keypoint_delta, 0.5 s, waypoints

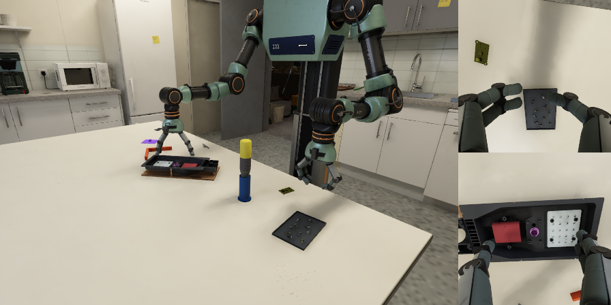R -231 371 1006, 0 100 0, -99 0 15, 126, tips 0 -75 146, 12 74 147, -12 74 147. L 269 368 694, 0 100 2, 68 2 -73, 35, tips 0 27 130, 12 -25 131, -12 -25 131. Base. Camera 1221, 0 35 94, 100 0 0

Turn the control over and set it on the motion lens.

R500500500t500500500i500500500m500500500 L516503503486501496515501505t500499500i500500500m500500500 B500500500
